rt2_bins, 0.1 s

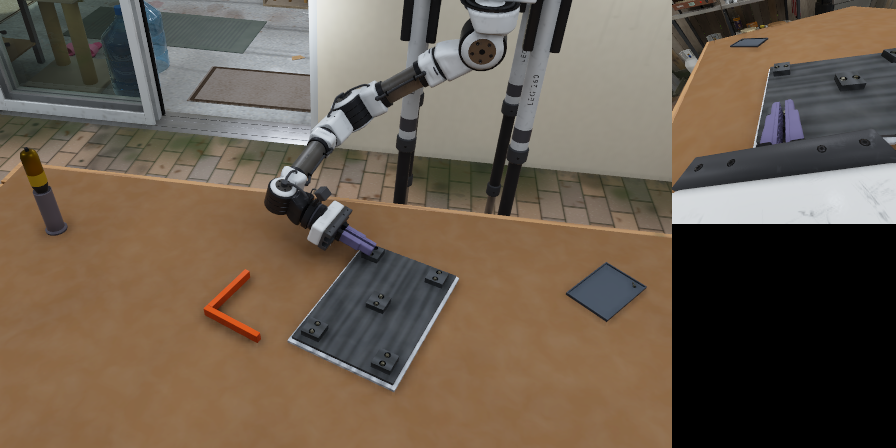R 667 -198 801, 27 92 -28, 96 -26 8, 6. Base. Camera 1622 -109 1671, -76 -13 -64, -17 98 1

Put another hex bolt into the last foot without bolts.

0 128 128 128 128 128 128 209 128 128 128
